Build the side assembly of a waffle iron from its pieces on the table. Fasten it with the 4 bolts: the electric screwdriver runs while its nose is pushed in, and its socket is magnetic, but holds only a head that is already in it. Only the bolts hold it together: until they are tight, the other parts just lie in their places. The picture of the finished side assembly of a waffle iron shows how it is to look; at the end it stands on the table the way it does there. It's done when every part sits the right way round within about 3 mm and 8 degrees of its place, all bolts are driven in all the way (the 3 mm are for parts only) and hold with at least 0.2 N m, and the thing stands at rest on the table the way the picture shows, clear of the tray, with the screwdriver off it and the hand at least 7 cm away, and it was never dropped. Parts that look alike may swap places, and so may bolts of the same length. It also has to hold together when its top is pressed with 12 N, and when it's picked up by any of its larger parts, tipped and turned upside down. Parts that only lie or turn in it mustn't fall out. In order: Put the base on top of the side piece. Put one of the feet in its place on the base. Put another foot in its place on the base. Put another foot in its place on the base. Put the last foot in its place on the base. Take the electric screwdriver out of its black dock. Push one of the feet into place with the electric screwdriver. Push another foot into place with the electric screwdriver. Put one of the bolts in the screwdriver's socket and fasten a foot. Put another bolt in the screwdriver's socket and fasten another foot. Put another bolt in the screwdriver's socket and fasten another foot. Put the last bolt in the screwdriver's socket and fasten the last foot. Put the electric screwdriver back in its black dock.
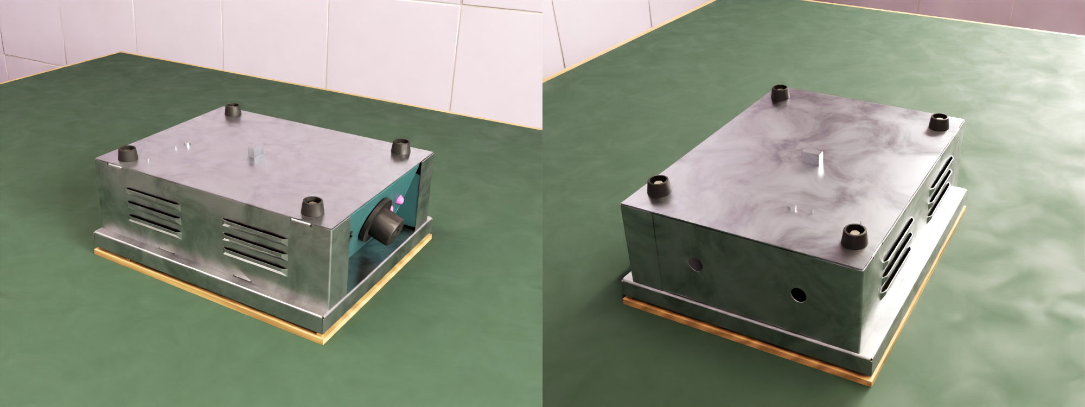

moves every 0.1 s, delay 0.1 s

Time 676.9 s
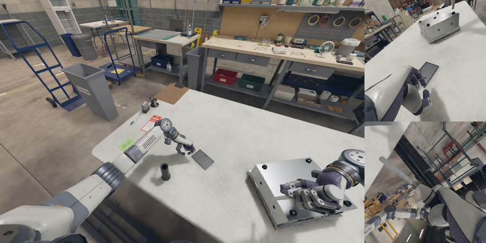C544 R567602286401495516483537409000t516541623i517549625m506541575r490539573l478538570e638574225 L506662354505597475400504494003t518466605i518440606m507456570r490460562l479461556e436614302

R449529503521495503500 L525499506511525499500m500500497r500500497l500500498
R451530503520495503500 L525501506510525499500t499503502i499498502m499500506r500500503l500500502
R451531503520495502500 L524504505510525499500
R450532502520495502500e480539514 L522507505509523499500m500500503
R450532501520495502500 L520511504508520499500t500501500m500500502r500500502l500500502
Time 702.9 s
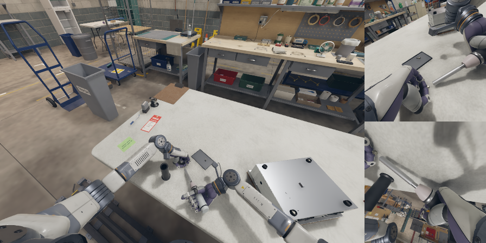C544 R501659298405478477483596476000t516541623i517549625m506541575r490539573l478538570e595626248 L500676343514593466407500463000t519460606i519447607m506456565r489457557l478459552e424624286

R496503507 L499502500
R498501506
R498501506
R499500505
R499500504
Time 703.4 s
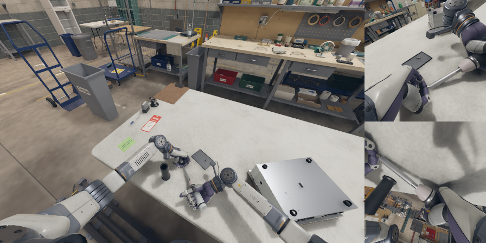C544 R499660301405478477483596477000t516541623i517549625m506541575r490539573l478538570e593626250 L499676343514593466407500463000t518460606i519446607m506456565r489457557l478459552e424624286

R500500504
R501500504
R501500504
R501500504
R501500504 L500502499t500498500
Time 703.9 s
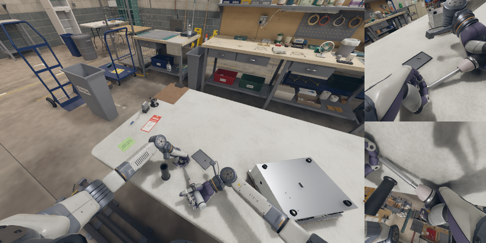C544 R499660302405478477483596477000t516541623i517549625m506541575r490539573l478538570e593626250 L499676343514593466407500463000t517460606i519446607m506456565r489457557l478459552e424624286

R502500504
hold
R501500504
R500500504
R499500504
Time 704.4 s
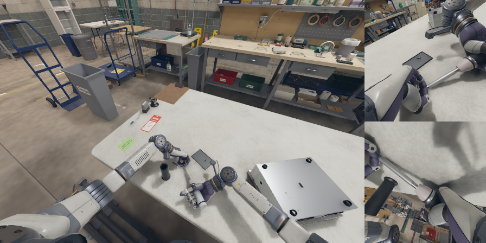C544 R500660302405478477483596477000t516541623i517549625m506541575r490539573l478538570e593626250 L499676343514593466407500463000t517460606i519446607m506456565r489457557l478459552e424624286

R498500504
R498500505
R497499505
R497499505
R497499505 L500503498
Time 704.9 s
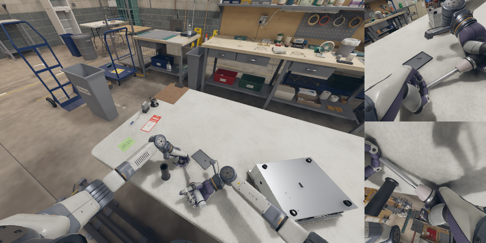C544 R499660303405478477484596477000t516541623i517549625m506541575r490539573l478538570e592626251 L499676343514593466407500463000t517460606i519446607m506456565r489457557l478459552e424624286

R497499505
R497499505
R498499505
hold
R498498504t509531484 Lt501498500
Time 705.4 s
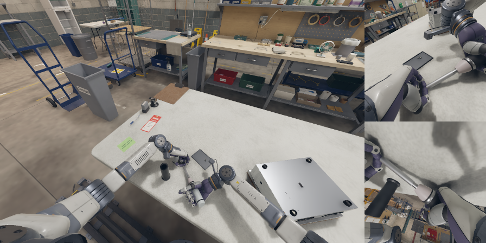C544 R498660304405478478484596477000t516541623i517549625m506541575r490539573l478538570e591626252 L499676344514593466407500463000t517460605i519446607m506456565r489457557l478459552e424624286

R498498504
hold
R500499502
R501499501
R501499500
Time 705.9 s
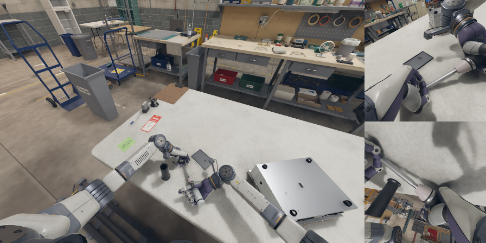C544 R498660304405479478484596476000t516541623i517549625m506541575r490539573l478538570e592626252 L499676344514593466407500463000t517460605i519446607m506456565r489457557l478459552e424624286

R501499500
R501499500
L500503496
hold
hold
hold
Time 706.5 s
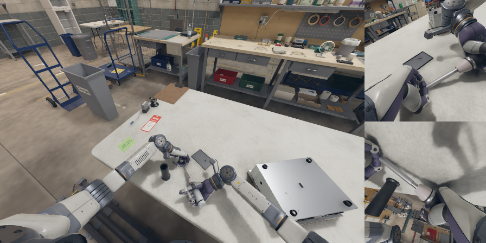C544 R499660303405478478484596477000t516541623i517549625m506541575r490539573l478538570e592626251 L499676344514593466407500463000t517459605i519446607m506456565r489457557l478459552e424624286

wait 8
Rt508532483
hold
hold
Li500504498
Lt500499500i500502499
L500502496t500501500i500499500
L500501496t500503500i500497500
R499499501 L500499497t500506502i499495500
R502494494 L499494501t501511501i499490500m500500502r500500502l500501502
R506486485500500499500 L497487508t501513502i499489500r500499504l500501504
R516473482497502500500 L493479518t500508501i499493500m500501507r500502506l500501503
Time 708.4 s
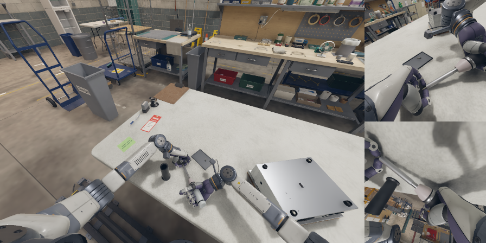C544 R500658301405478478484596477000t516541623i517549625m506541575r490539573l478538570e595625249 L499674344514593465407500463009t518470606i518435607m506456566r490457559l478460554e424623287

R525463487492504500500 L491475523t500502500i500499501m500500506r500501503
R533457498488507501500 L492477521m500500506r500500502l501500502
R536457507484508501500 L493482518500499501500r500500502
R539460512482510502500 L496490511
R541462515481510502500 Ll500500502
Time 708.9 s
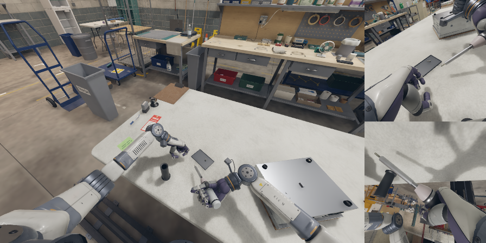C544 R515639301404474494479589459000t516541623i517549625m506541575r490539573l478538570e609617243 L495665353514593466407500462012t518472606i518434608m506457574r490458564l479460557e424619293

R541463515481511502500 L500499500r500501501
R541464518482511501500
R542464519481511501500 Lr500501501
R543466520481511502500 Ll501501501
R543468521480511502500
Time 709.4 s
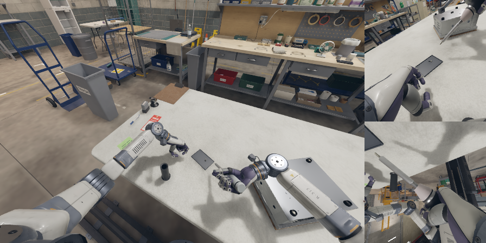C544 R535621311406475521467571438000t516541623i517549625m506541575r490539573l478538570e620607240 L495665353513593466407499462011t518472606i518434608m506457574r490460566l478460559e424618293

R544469522480511502500
R544470522480511502500
R545471522480512502500
R545472522480512501500
R546474523479512501500
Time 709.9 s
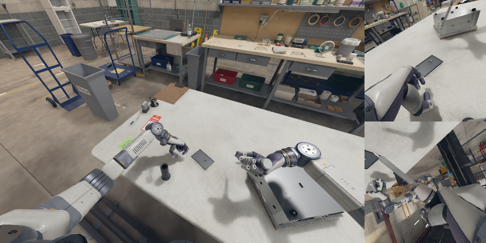C544 R557607323413484546452546426000t516541623i517549625m506541575r490539573l478538570e628596239 L495665353513593466407499462011t518472606i518434608m506457574r490460566l479461560e424618293

R546476524479512501500
R546479524479513502500
R544483523480512501500t507532483
R540489520482511501500
R531496516486508501500
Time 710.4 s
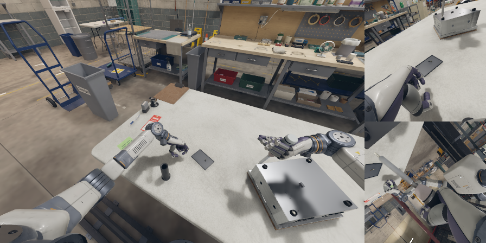C544 R579599335424501565436519425000t516541623i517549625m506541575r490539573l478538570e632588242 L495665353513593466407499462011t518472606i518434608m506457574r490460566l479461560e424618294

R522504511490506501500
R511505506494504500500
R504503502t508532483
hold
hold
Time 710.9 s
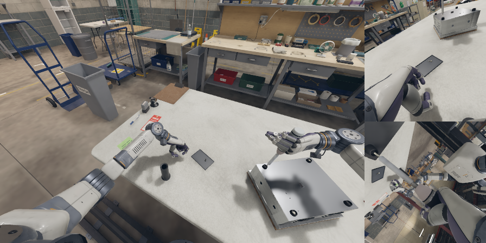C544 R586601338428506569432511428000t516541623i517549625m506541575r490539573l478538570e632587243 L495665353513593466407499462011t518472606i518434608m506457574r490460566l479461560e424618294

hold
hold
Ri507469481
hold
hold
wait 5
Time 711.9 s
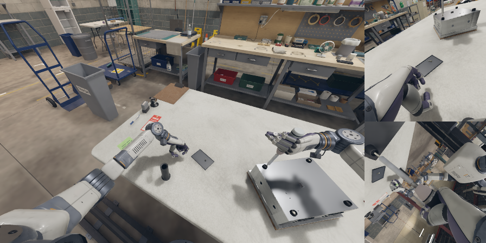C544 R586601338428506569432512428000t516541623i517549625m506541575r490539573l478538570e632587243 L495665353513593466407499462011t518472606i518434608m506457574r490460566l479461560e424618293

Rt509532483
hold
hold
Rt508532483
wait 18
Ri507469482
hold
hold
Ri507468481
hold
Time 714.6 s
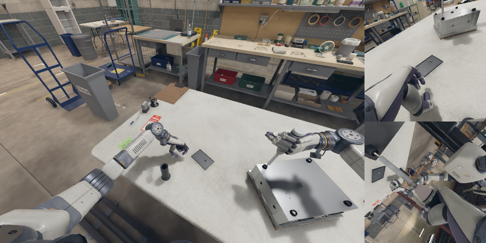C544 R586601338428506569432512428000t516541623i517549625m506541575r490539573l478538570e632587243 L495665353513593466407499462011t518472606i518434608m506457574r490460566l479461560e424618294

hold
hold
hold
hold
hold
hold
hold
hold
Rt507531484
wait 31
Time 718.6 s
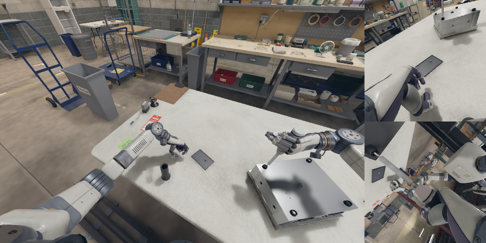C544 R586601338428506569432512428000t516541623i517549625m506541575r490539573l478538570e632587243 L495665353513593466407499462011t518472606i518434608m506457574r490460566l479461560e424618294

hold
hold
hold
hold
hold
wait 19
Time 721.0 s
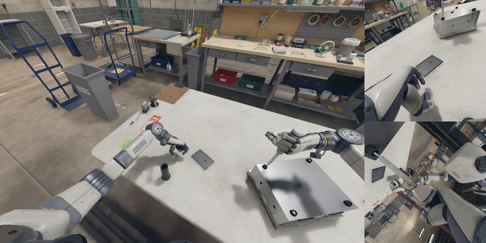C544 R586601338428506569432512428000t516541623i517549625m506541575r490539573l478538570e632587243 L495665353513593466407499462011t518472606i518434608m506457574r490460566l479461560e424618294

hold
hold
hold
hold
hold
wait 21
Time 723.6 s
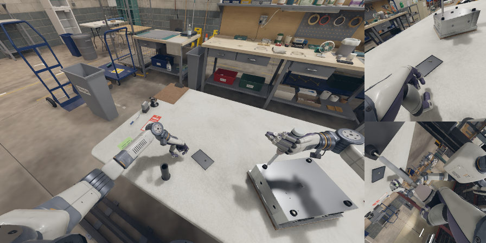C544 R586601338428506569432512428000t516541623i517549625m506541575r490539573l478538570e632587243 L495665353513593466407499462011t518472606i518434608m506457574r490460566l479461560e424618294

Rt508531483
hold
hold
Rt508531484
hold
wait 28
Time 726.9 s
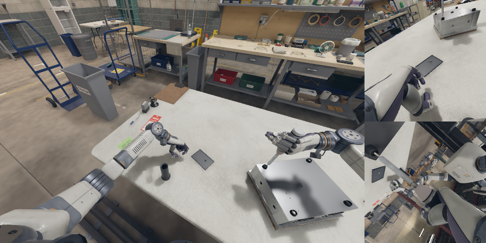C544 R586601338428506569432512428000t516541623i517549625m506541575r490539573l478538570e632587243 L495665353513593466407499462011t518472606i518434608m506457574r490460566l479461560e424618294

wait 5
R499499500
R496499501
R495500501
R496501501
R499503500499500500500
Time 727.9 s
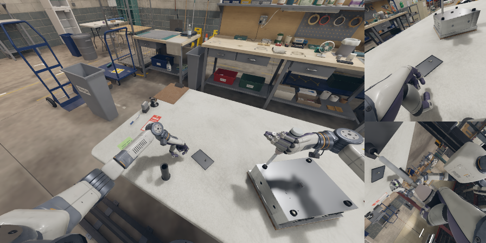C544 R584601338428506569432512428000t516541623i517549625m506541575r490539573l478538570e631588243 L495665353513593466407499462011t518472606i518434608m506457574r490460566l479461560e424618293

R500504500
R500505500
R500504500
hold
R499501499
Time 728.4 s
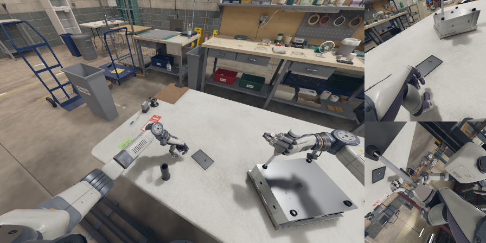C544 R584603338428506569432511428000t516541623i517549625m506541575r490539573l478538570e631589243 L495665353513593466407499462011t518472606i518434608m506457574r490460566l479461560e424618293

R499501500
R500502500
R500502500i507468481
R500499500
hold
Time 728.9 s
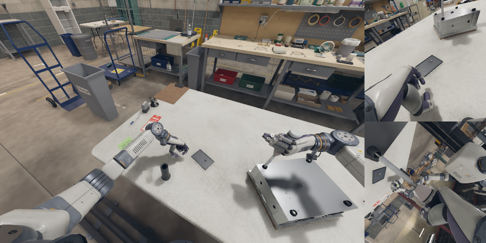C544 R584604339428507569432511428000t516541623i517549625m506541575r490539573l478538570e631589244 L495665353513593466407499462011t518472606i518434608m506457574r490460566l479461560e424618294

hold
hold
hold
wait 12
R500498499
R501498499
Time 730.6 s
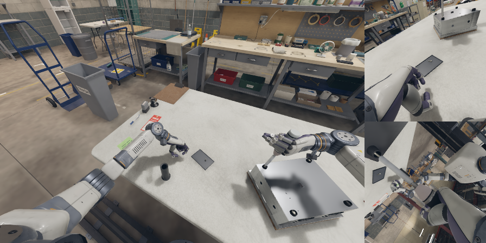C544 R584603339428506569432511428000t516541623i517549625m506541575r490539573l478538570e631589244 L495665353513593466407499462011t518472606i518434608m506457574r490460566l479461560e424618293

R501498499
R501499499
hold
R500500499t507531484
R500501500
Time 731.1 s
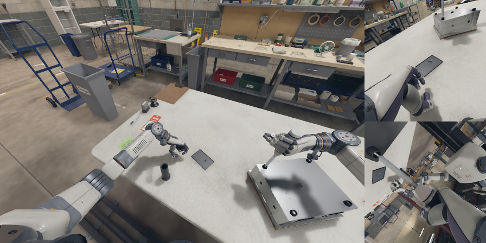C544 R584603338428506569432511428000t516541623i517549625m506541575r490539573l478538570e631589243 L495665353513593466407499462011t518472606i518434608m506457574r490460566l479461560e424618293

R500502500
R500502500
R500502499
R500502499
R500502500
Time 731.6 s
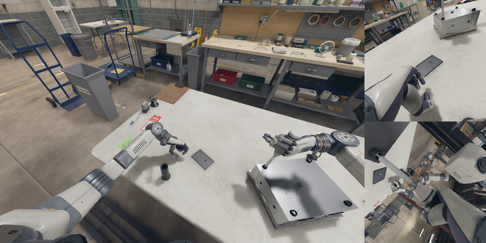C544 R585604338428506569432511428000t516541623i517549625m506541575r490539573l478538570e631589243 L495665353513593466407499462011t518472606i518434608m506457574r490460566l479461560e424618293

R500502500
R499502500
R499502500
R499502500
R500502500
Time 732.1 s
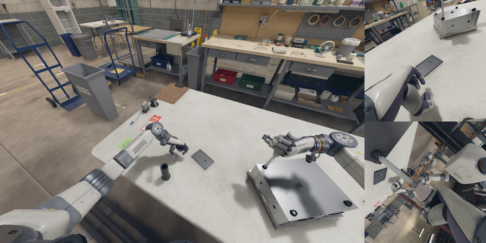C544 R584606338428506569432511428000t516541623i517549625m506541575r490539573l478538570e631590243 L495665353513593466407499462011t518472606i518434608m506457574r490460566l479461560e424618294

R500499500t508531484
hold
hold
hold
hold
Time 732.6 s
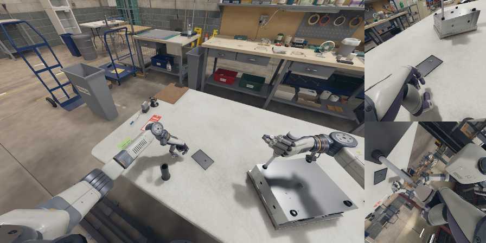C544 R584606338428506569432511428000t516541623i517549625m506541575r490539573l478538570e630590243 L495665353513593466407499462011t518472606i518434608m506457574r490460566l479461560e424618293

hold
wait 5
R500500499
R499503500
R499506500
R499508501
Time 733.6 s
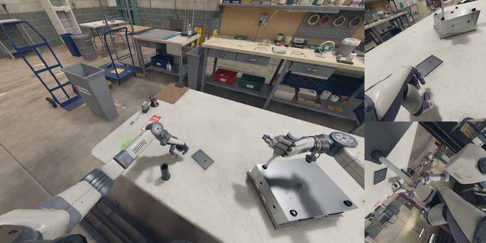C544 R584606338428506569432511428000t516541623i517549625m506541575r490539573l478538570e630590244 L495665353513593466407499462011t518472606i518434608m506457574r490460566l479461560e424618294

R499507501
R499505501
R499503500
R500503500
R501504500
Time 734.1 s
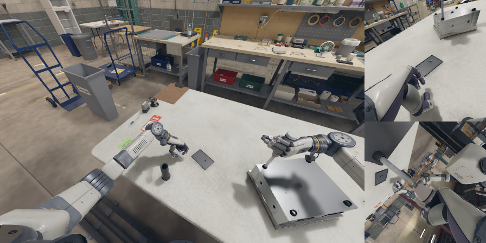C544 R584607339428508569432511428000t516541623i517549625m506541575r490539573l478538570e631590244 L495665353513593466407499462011t518472606i518434608m506457574r490460566l479461560e424618294

hold
hold
R500504501
hold
R499505501
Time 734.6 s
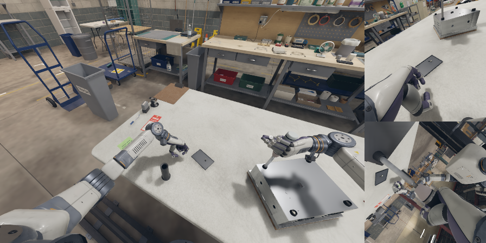C544 R584607339428507569432511428000t516541623i517549625m506541575r490539573l478538570e630590245 L495665353513593466407499462011t518472606i518434608m506457574r490460566l479461560e424619294

hold
R498504500
R499503499
R499504499
R500504499
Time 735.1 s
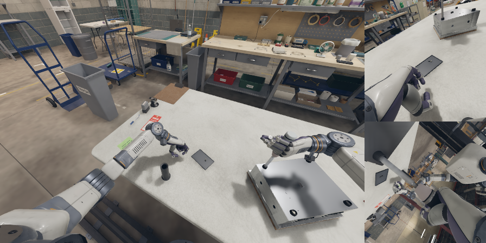C544 R584607339428508569432511428000t516541623i517549625m506541575r490539573l478538570e630590244 L495665353513593466407499462011t518472606i518434608m506457574r490460566l479461560e424618294

R500504499
R501504499
R501504500
R501504501
hold
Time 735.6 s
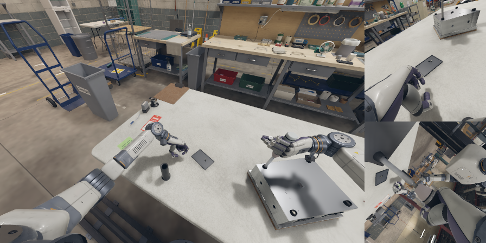C544 R584607339428507569432512428000t516541623i517549625m506541575r490539573l478538570e630590244 L495665353513593466407499462011t518472606i518434608m506457574r490460566l479461560e424618294

R500504501
R499504501
hold
R498504500
R499504499
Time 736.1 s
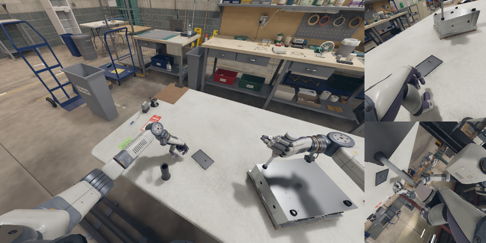C544 R584607339428508569432511428000t516541623i517549625m506541575r490539573l478538571e630590245 L495664353513593466407499462011t518472606i518434608m506457574r490460566l479461560e424618294

hold
R500504499
R500504500
R501504500
hold
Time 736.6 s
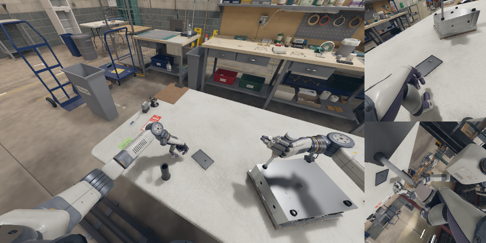C544 R584608339428508569432511428000t516541623i517549625m506541575r490539573l478538570e630590244 L495665353513593466407499462011t518472606i518434608m506457574r490460566l479461560e424618294

R500504500
hold
hold
R500504500
R500505500
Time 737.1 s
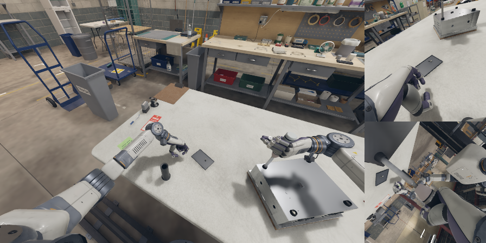C544 R584608339428507569432511428000t516541623i517549625m506541575r490539573l478538570e630590244 L495664353513593466407499462011t518472606i518434608m506457574r490460566l479461560e424618294

hold
R500504500
hold
R500504500
hold
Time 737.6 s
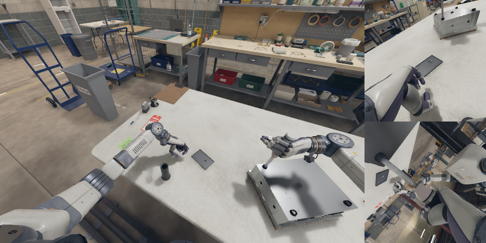C544 R584608339428507569432511427000t516541623i517549625m506541575r490540573l478538571e630591245 L495664353513593466407499462011t518472606i518434608m506457574r490460566l479461560e424618294

hold
hold
hold
hold
hold
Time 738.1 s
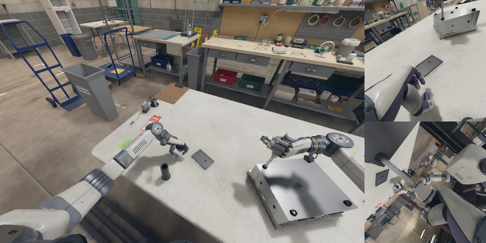C544 R584608339428508569432511427000t516541623i517549625m506541575r490539573l478538571e630591245 L495664353513593466407499462011t518472606i518434608m506457574r490460566l479461560e424618294

R500504500
hold
Re494511500
hold
hold
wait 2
